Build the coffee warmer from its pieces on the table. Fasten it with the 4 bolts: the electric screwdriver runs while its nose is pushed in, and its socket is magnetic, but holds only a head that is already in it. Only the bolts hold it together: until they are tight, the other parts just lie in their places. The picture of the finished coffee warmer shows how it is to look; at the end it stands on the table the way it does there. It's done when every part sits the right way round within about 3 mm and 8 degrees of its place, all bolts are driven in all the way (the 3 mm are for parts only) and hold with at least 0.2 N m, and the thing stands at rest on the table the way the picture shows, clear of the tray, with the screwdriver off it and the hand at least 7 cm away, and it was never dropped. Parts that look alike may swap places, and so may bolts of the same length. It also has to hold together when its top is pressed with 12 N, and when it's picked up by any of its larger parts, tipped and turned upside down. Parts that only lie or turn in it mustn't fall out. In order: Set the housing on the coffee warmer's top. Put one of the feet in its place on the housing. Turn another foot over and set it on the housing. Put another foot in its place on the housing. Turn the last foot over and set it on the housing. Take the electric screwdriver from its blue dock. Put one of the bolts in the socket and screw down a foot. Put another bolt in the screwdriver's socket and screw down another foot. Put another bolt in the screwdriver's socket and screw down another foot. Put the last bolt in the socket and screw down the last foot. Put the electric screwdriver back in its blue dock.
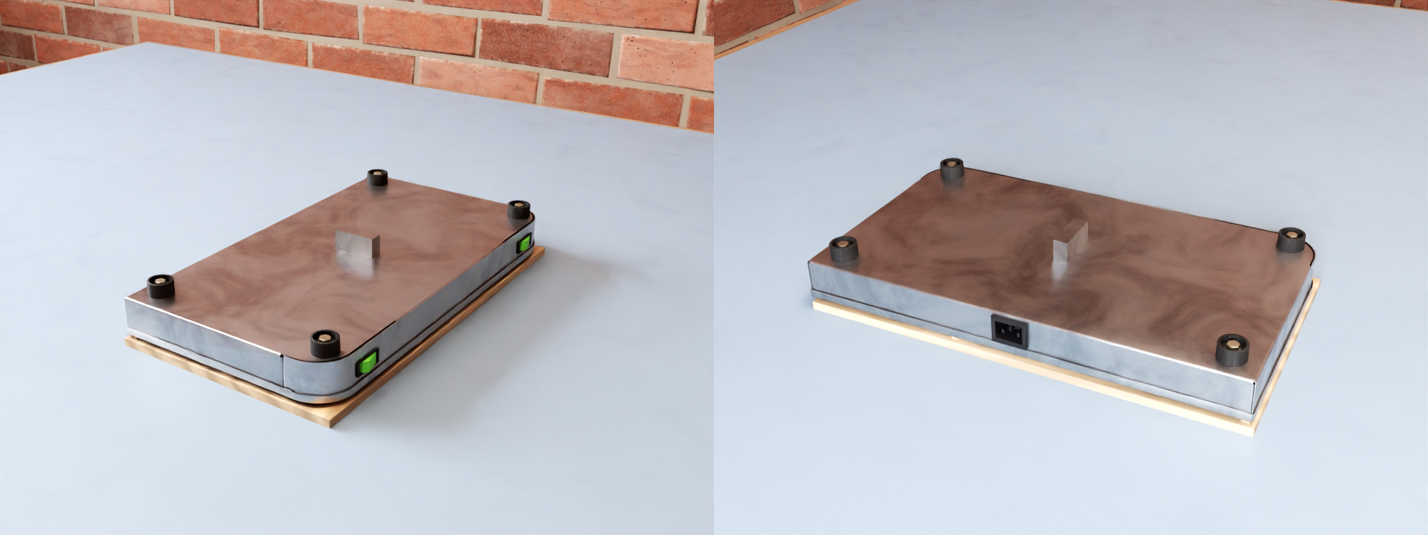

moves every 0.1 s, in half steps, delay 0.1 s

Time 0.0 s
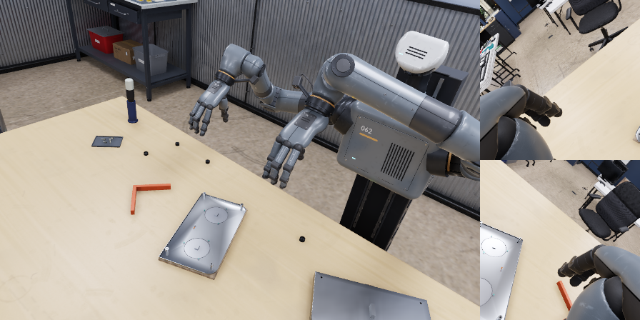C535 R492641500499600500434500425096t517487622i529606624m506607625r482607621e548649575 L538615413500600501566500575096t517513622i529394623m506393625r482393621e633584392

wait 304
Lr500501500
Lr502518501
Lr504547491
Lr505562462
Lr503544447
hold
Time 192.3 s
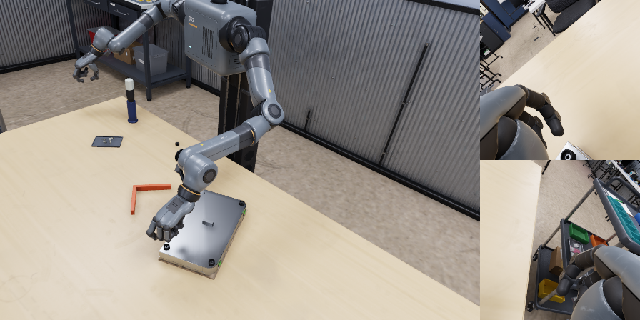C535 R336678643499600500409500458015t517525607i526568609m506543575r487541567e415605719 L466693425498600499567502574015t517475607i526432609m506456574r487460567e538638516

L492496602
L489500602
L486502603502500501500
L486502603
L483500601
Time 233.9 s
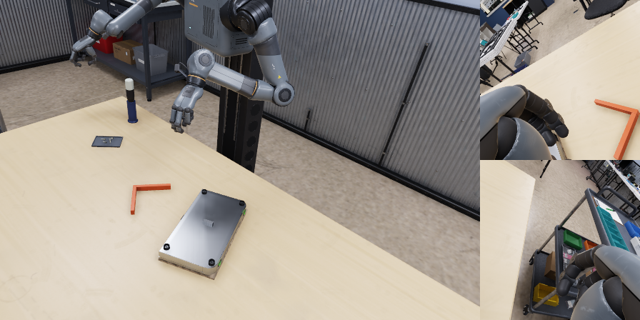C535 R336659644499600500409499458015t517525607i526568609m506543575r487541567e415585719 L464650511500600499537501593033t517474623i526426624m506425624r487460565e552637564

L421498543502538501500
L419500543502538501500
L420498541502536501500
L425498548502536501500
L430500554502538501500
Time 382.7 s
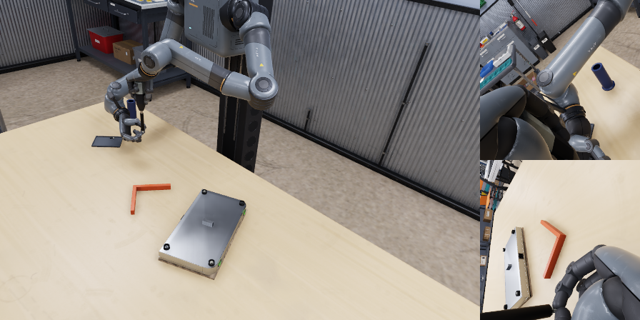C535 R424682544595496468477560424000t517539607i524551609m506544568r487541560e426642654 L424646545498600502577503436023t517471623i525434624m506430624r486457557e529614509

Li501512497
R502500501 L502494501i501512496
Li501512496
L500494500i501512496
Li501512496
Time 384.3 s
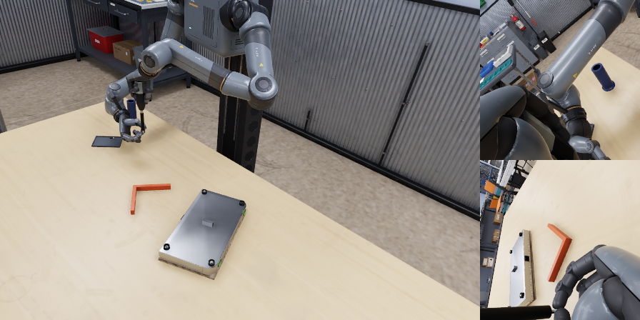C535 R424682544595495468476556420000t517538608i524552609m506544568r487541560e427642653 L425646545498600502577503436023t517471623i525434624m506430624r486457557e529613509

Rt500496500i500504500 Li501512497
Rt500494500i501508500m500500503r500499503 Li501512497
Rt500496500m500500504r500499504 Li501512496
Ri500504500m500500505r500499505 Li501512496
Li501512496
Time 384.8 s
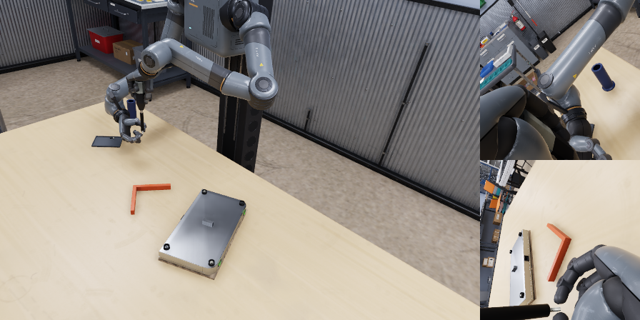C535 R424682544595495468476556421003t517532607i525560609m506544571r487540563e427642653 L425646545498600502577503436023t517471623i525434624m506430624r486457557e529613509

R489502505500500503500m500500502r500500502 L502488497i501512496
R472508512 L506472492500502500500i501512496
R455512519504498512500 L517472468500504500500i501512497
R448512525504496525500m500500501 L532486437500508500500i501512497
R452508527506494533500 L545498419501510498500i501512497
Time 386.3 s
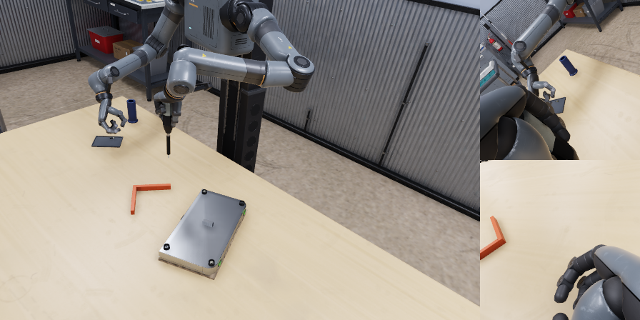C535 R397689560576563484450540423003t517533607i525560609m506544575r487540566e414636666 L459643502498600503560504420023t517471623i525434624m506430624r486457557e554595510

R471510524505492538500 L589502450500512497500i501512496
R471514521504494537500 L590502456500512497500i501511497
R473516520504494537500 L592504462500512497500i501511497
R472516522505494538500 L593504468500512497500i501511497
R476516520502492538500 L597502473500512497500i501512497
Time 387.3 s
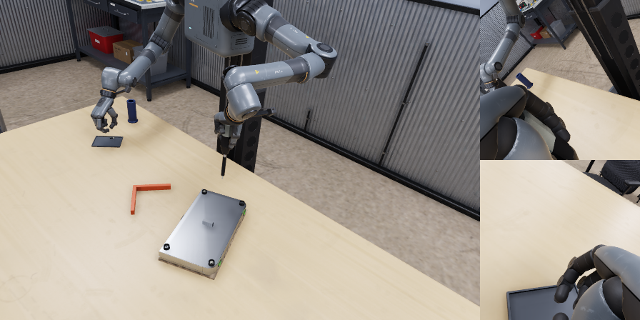C535 R380699571517598496444507417003t517533607i525560609m506544575r487540566e417635676 L507647482499600503541503409023t517471623i525435624m506430624r486457557e571589522

R485520511501496523500 L555558470500512497500i501511497e490508493
R491512506500498514500 L540550474500510497500i501511497
L528534481t504468487i501512496
L516518491498502499500i501512496
R500498503500500500500 Li501511497
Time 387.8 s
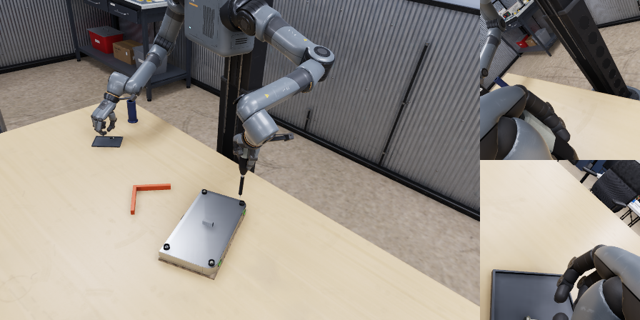C535 R376703573499600497447496415003t517533607i525560609m506544575r487540566e421636677 L521660475501600504533504406023t517471623i525434624m506430624r486457557e570591521

L502498501i501511497m499521491
Li501511497
Li501512496
Li501512496
Lt503468487i501512496
Li501511497
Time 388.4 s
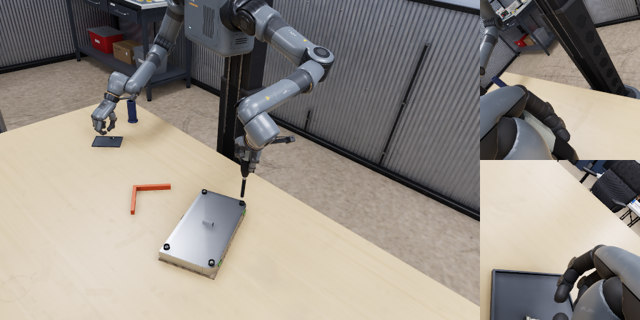C535 R376703574499600497447497415003t517533607i525560609m506544575r487540566e421636677 L522661475501600503533503405023t517471623i525435624m506430624r486457557e569592521

Li501511497
Li501511497m499521491
Li501511497m499521491
Li501512496m499521491
Li501512496m499521491
Li501512496m499521491
Li501511497m499521491
Li501511497m499521491
Li501511497m499521491
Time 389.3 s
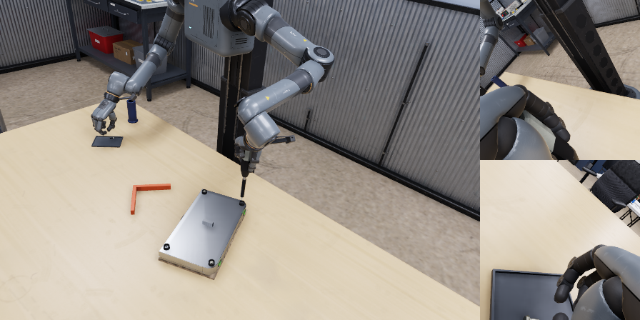C535 R376703574499600497447496415003t517533607i525560609m506544575r487540566e421636677 L522661475501600503533503405023t517471623i525434624m506430624r486457557e569592521

Li501511497m499521491
Li501511496m499521491
Li501512496m499521491
Li501511497m499521491
Li501511497m499521491
Lt502468487i501511497m499521491
Li501512497m499521491
Li501512497m499521491
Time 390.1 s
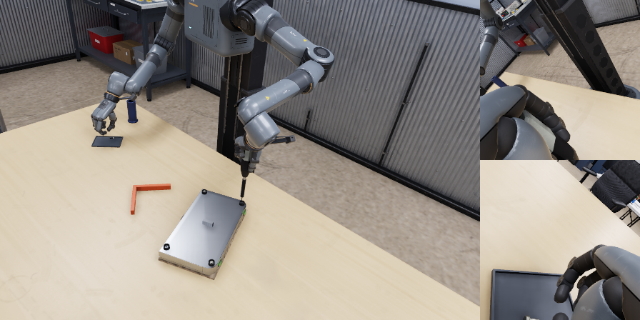C535 R376703574499600497447496415003t517533607i525560609m506544575r487540566e421636677 L522661475501600503533503405023t517471623i525434624m506430624r486457557e569592521

Li501511497m499521491
L502500501t504467486i501511496m499521491
L502506501i501511496m499521491
L504512501i501511496m499521491
L503510500i501511497m499521491
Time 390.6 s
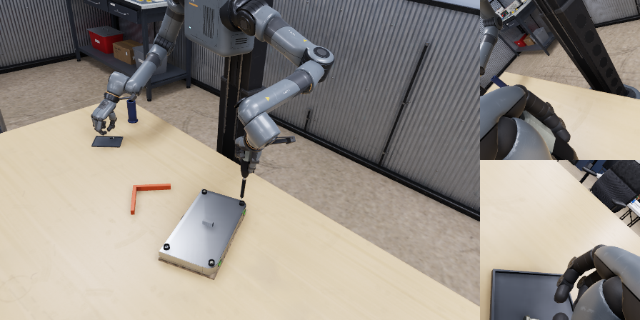C535 R376703574499600497447496415003t517533607i525560609m506544575r487540566e421636677 L522661475501600503533503405023t516471623i525435624m506430624r486457557e569592521

L502506501i501511497m499521491
Li501511497m499521491
Li501511497m499521491
Li501511497m499521491
Li501511496m499521491
Li501511496m499521491
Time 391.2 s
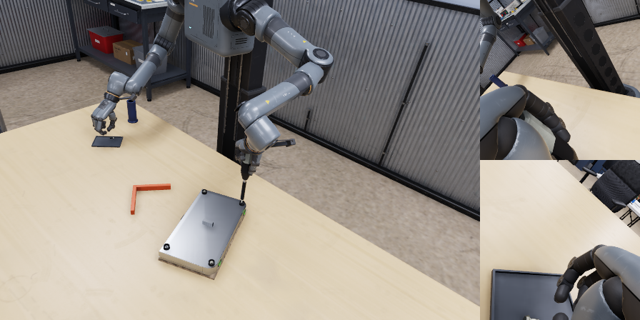C535 R376703574499600497447496415003t517533607i525560609m506544575r487540566e421636677 L522664475501600503533503405023t516471623i525435624m506430624r486457557e569593521

Li501511496m499521491
Li501511497m499521491
Li501511497m499521491
Li501511497m499521491
Li501511497m499521491
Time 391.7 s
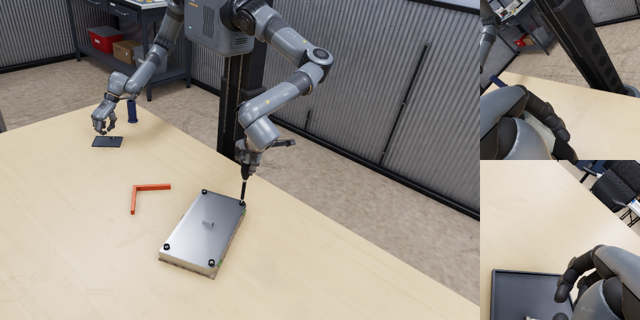C535 R376703574499600497447496415003t517533607i525560609m506544575r487540566e421636677 L522664475501600503533503405023t516471623i525435624m506430624r486457557e569593521

Li501511497m499521491
Li501511497m499521491
Li501511496m499521491
Li501511496m499521491
Lt505467486i501511496m499521491
Li501511497m499521491
Li501511497m499521491
Li501511497m499521491
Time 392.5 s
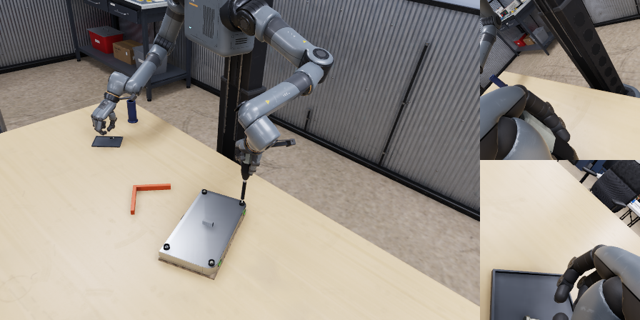C535 R376703574499600497447496415003t517533607i525560609m506544575r487540566e421636677 L522664475501600503533503405023t517471623i525435624m506430624r486457557e569593521

Li501511496m499521491
Li501511496m499521491
Lt503467486i501511496m499521491
Li501511497m499521491
Li501511497m499521491
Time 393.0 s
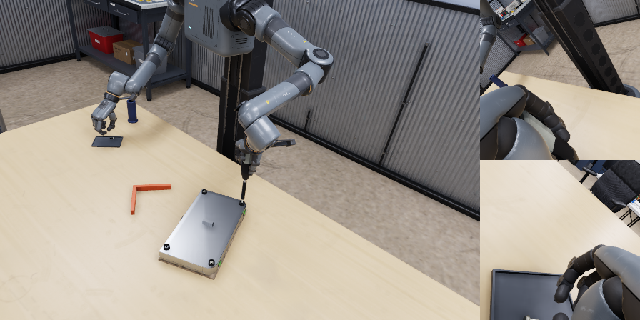C535 R376703574499600497447496415003t517533607i525560609m506544575r487540566e421636677 L522664475501600503533503405023t517471623i525435624m506430624r486457556e569593521

Li501511497m499521491
Li501511497m499521491
Li501511497m499521491
Li501511497m499521491
Li501511497m499521491
Li501511497m499521491
Li501511497m499521491
Li501511496m499521491
Li501511496m499521491
Li501511497m499521491
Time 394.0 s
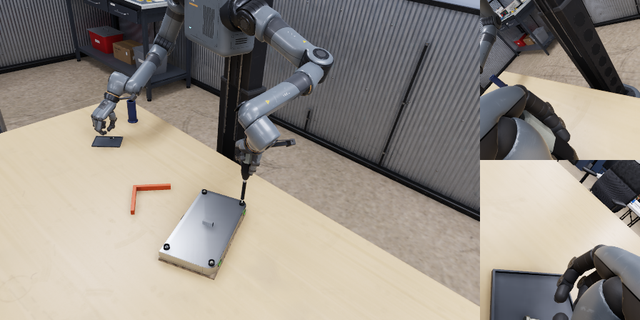C535 R376703574499600497447496415003t517533607i525560609m506544575r487540566e421636677 L522664475501600503533503405023t517471623i525435624m506430624r486457556e569593521

Li501511497m499521491
L500498500i501511497m499521491
Li501511497m499521491
L503498500i501511497m499521491
Li501511497m499521491
L500500500i501511496m499521491
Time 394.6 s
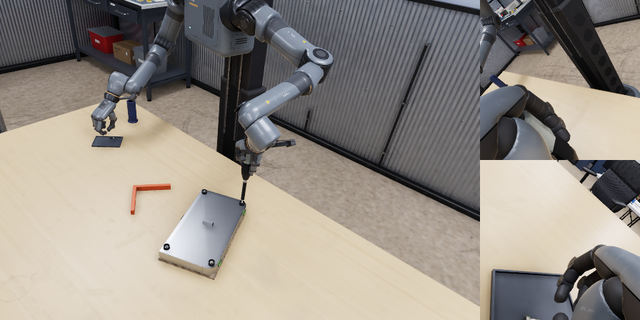C535 R376703574499600497447496415003t517533607i525560609m506544575r487540566e421636677 L523664474501600503533503405023t517471623i525435624m506430624r486457556e569593521

Li501511496m499521491
L499500502i501511497m499521491
L499502502i501511497m499521491
Li501511497m499521491
L500502500i501511497m499521491
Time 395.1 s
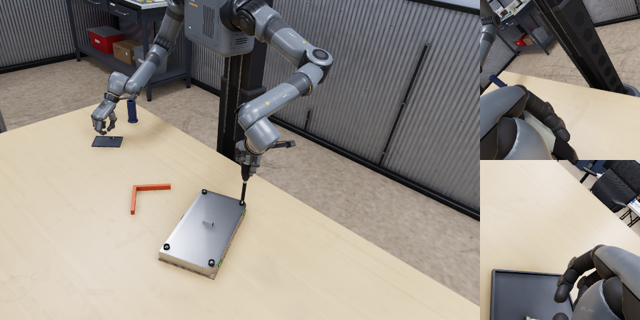C535 R376703574499600497447496415003t517533607i525560609m506544575r487540566e421636677 L523664474501600503533503405023t517471623i525435624m506430624r486457556e569593521

L500502500i501511497m499521491
L500504500i501511497m499521491
L500504500i501511496m499521491
L502504501i501511496m499521491
L502504501i501511497m499521491
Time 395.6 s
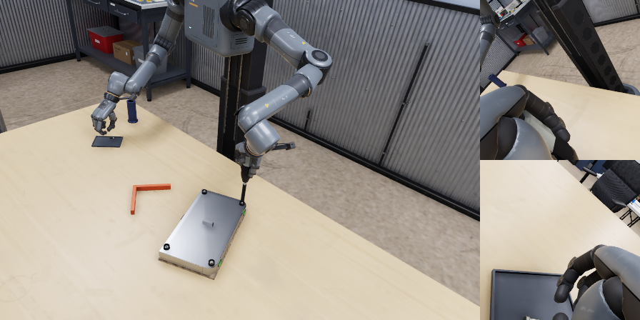C535 R376703574499600497447496415003t517533607i525560609m506544575r487540566e421636677 L523666474501600503533503405023t517471623i525435624m506430624r486457556e568594521

L502504501i501511497m499521491
L500498500i501511497m499521491
Li501511497m499521491
L500498500i501511497m499521491
Li501511497m499521491
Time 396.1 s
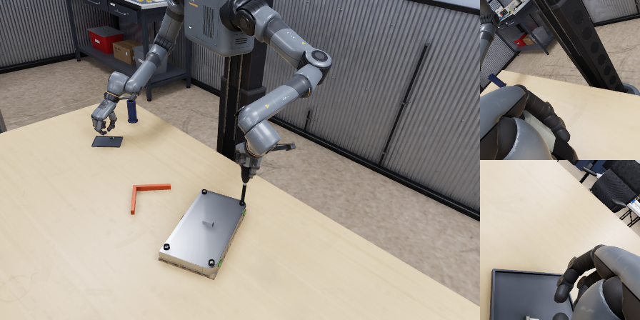C535 R376703574499600497447496415003t517533607i525560609m506544575r487540566e421636677 L523667474501600503533503405023t517471623i525435624m506430624r486457556e568594521

Li501511496m499521491
Li501511496m499521491
Li501511497m499521491
Li501511497m499521491
L500502500i501511497m499521491
L500504500i501511497m499521491
L502506501i501511497m499521491
L502510501i501511497m499521491
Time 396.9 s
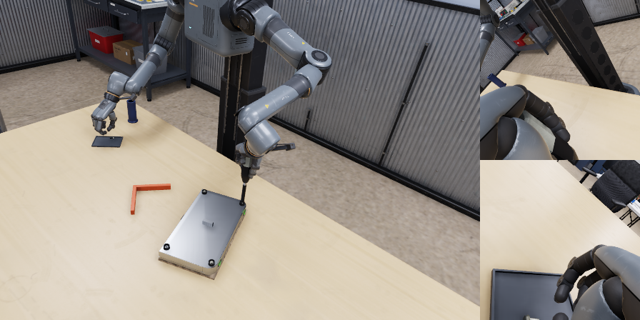C535 R376703574499600497447496415003t517533607i525560609m506544575r487540566e421636677 L523667474501600503533503405023t517471623i525435624m506430624r486457556e568594521

L500510500i501511497m499521491
L500510500i501511496m499521491
Li501511496m499521491
Li501511497m499521491
Li501511497m499521491
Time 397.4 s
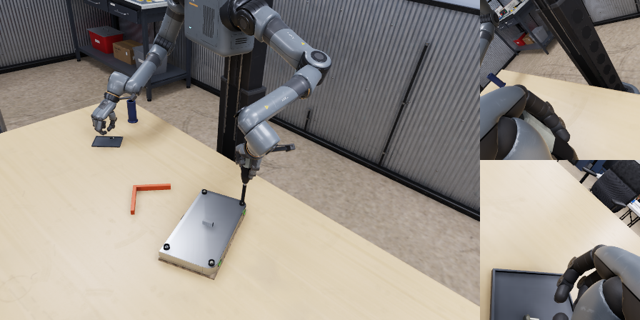C535 R376703574499600497447496415003t517533607i525560609m506544575r487540566e421636677 L523667474501600503533503405022t517471623i525435623m506430624r486457556e568595521

L499508502i501511497m499521491
Li501511497m499521491
L500508503i501511497m499521491
L502508501i501511497m499521491
L502508501i501511497m499521491
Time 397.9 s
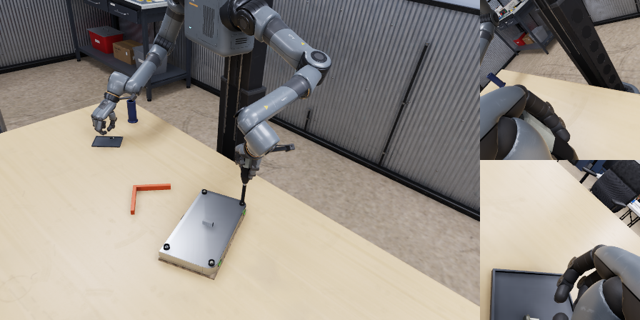C535 R376703574499600497447496415003t517533607i525560609m506544575r487540566e421636677 L523668474501600503533502405022t517471623i525435624m506430624r486457556e568595521

Li501511497m499521491
L500510503i501511497m499521491
Li501511497m499521491
Li501511497m499521491
Li501511497m499521491
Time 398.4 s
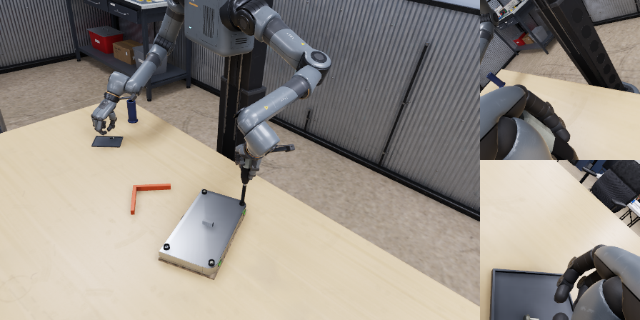C535 R376703574499600497447496415003t517533607i525560609m506544575r487540566e421636677 L523668475501600503533502405022t517471623i525435624m506430624r486457556e568595521

Li501511497m499521491
L500508500i501511497m499521491
Li501511497m499521491
L502508501i501511497m499521491
Li501511497m499521491
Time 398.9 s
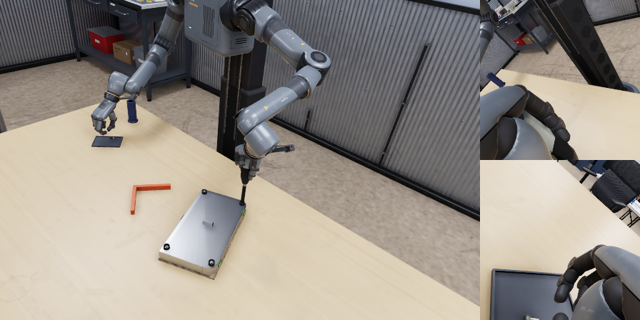C535 R376703574499600497447496415003t517533607i525560609m506544575r487540566e421636677 L523668474501600503533502405022t517471623i525435624m506430624r486457556e568595521

L502508501i501511497m499521491
Li501511497m499521491
Li501511497m499521491
L500508500i501511497m499521491
L502510501i501511497m499521491
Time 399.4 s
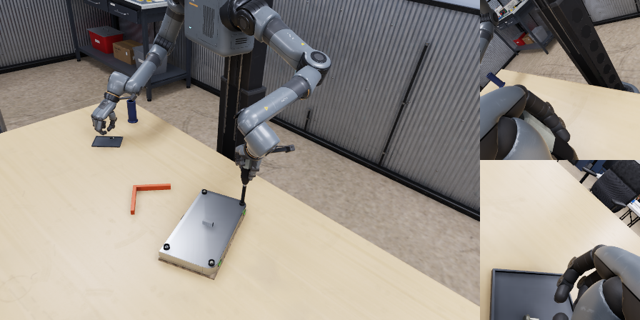C535 R376703574499600497447496415003t517533607i525560609m506544575r487540566e421636677 L523668474501600503533502406022t517471623i525435624m506430624r486457556e568595521

Li501511497m499521491
Li501511497m499521491
Li501511497m499521491
L500508500i501511497m499521491
Li501511497m499521491
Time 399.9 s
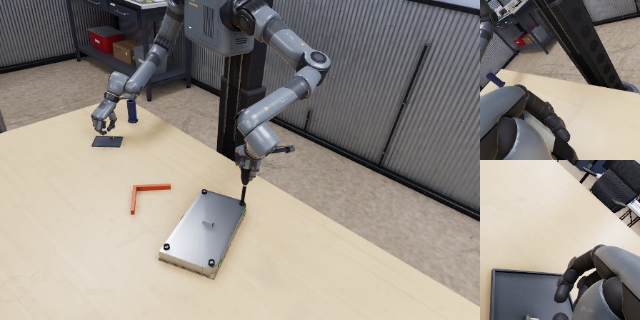C535 R376703574499600497447496415003t517533607i525560609m506544575r487540566e421636677 L523669474501600503533502405022t517471623i525435624m506430624r486457556e568595521

Li501511497m499521491
Li501511496
L502508501t499467486i500512496m499519492
Lt495468486i500514496m499518493
Li500513496
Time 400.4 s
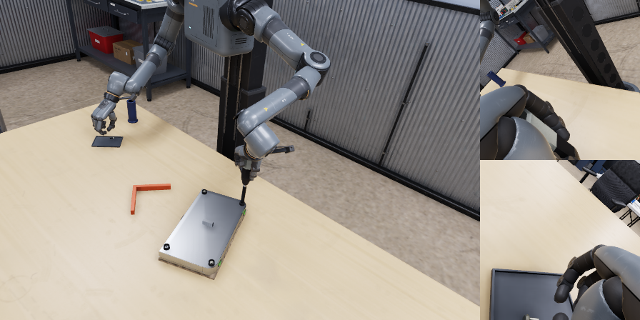C535 R376703574499600497447496415003t517533607i525560609m506544575r487540566e421636677 L523669474501600503533502406022t520470623i525433624m506430624r486457556e568596521

L502508501i500513497m499522492
Li501512497m499522491
Li501511497m499522491
Lt503468487i501511497m499522491
L500504500i501511497m499522491
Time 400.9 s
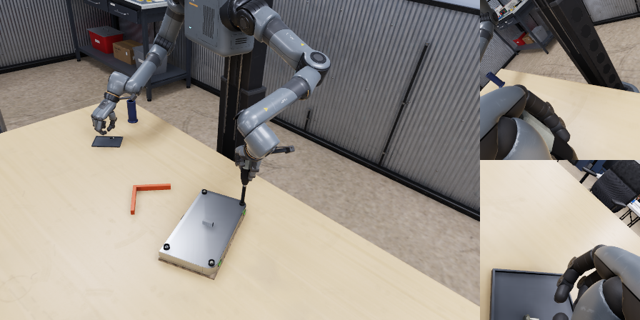C535 R376703574499600497447496415003t517533607i525560609m506544575r487540566e421636677 L523669474501600503533502406022t516470623i525434624m506429624r486457557e568596521

L500500500i501511496m499522491
L499496502i501511496m499522491
L500492503i501511496m499522491
L500490503i501511497m499522491
L499486502i501511497m499522491
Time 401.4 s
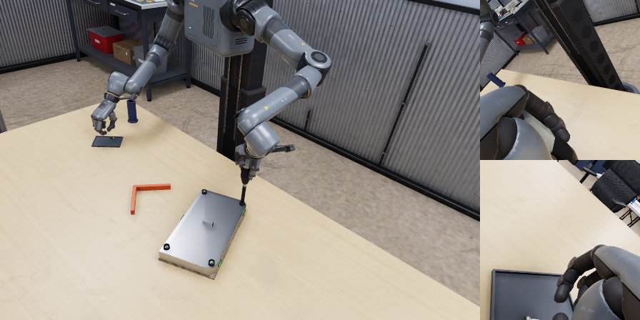C535 R376703574499600497447497415003t517533607i525560609m506544575r487540566e421636677 L523668474501600503533503406023t516471623i525435623m506429624r486457557e568595521

L499478502t503467486i501511497m499522491
L499472502i501511497m499522491
L499470502i501511497m499522491
L500470500i501511497m499522491
L500476500i501511497m499522491
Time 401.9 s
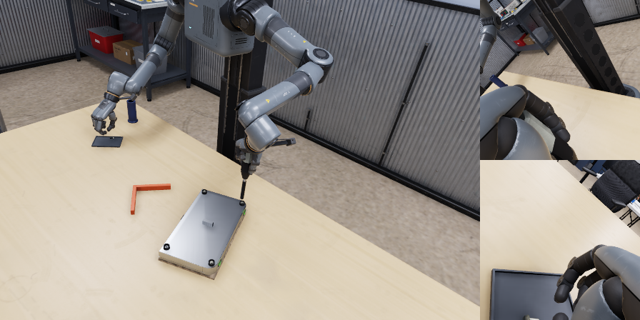C535 R376703574499600497447496415003t517533607i525560609m506544575r487540566e421636677 L523662475501600503533502405023t516471623i525435624m506429624r486457557e569593521

Li501511497m499522491
Li501511496m499522491
Li501511496m499522491
Li501511496m499522491
Lt504467486i501510497m499522491
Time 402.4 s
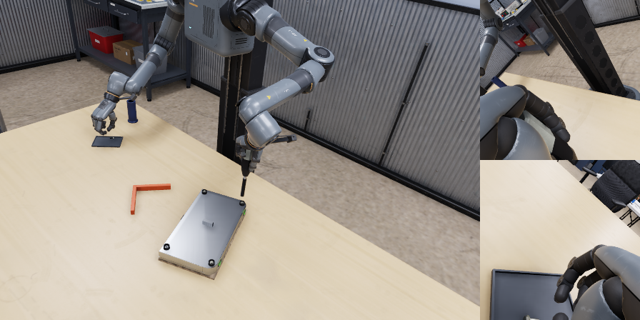C535 R376703574499600497447496415003t517533607i525560609m506544575r487540566e421636677 L523660474501600503533503405023t516471623i525435624m506429624r486457557e570592521

Li501510497m499522491
L500496500i501510497m499522491
Li501510497m499522491
Li501510497m499522491
Li501510497m499522491
Li501510497m499522491
Lt505467486i501510497m499522491
Li501510497m499522491
Li501511497m499522491
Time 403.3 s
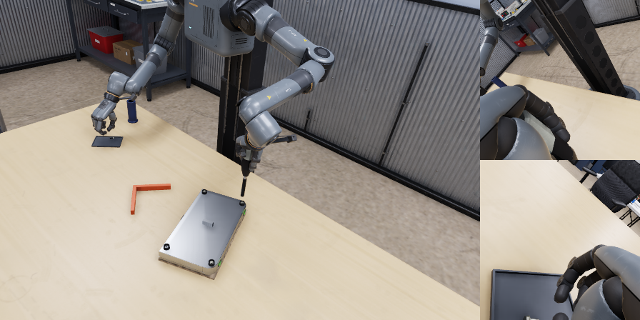C535 R376703574499600497447496415003t517533607i525560609m506544575r487540566e421636677 L523660474501600503533503405023t516471623i525435624m506429624r486457557e570592521

Li501511497m499522491
Li501511497m499522491
Li501511497m499522491
Li501511496m499522491
Li501511496m499522491
Li501511496m499522491
Li501511497m499522491
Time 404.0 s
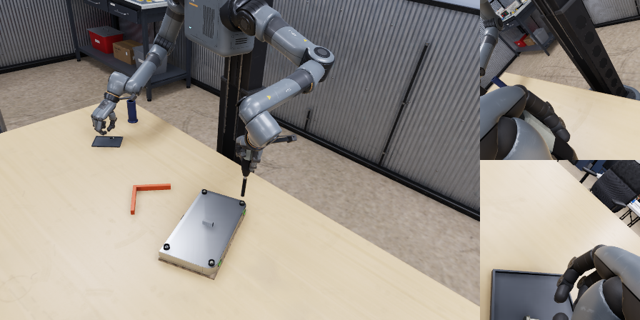C535 R376703574499600497447496415003t517533607i525560609m506544575r487540566e421636677 L523660474501600503533503405023t517471623i525434624m506429624r486457557e570592521

Li501511497m499522491
Li501511497m499522491
Li501511497m499522491
Li501511497m499522491
Li501511497m499522491
Li501511497m499522491
Li501511496m499522491
Li501511496m499522491
Li501511497
Li501511497
Li501511497
Li501511497m499522491
Li501511497m499522491
Li501511497
Li501511496
Li501511496
Li501511497
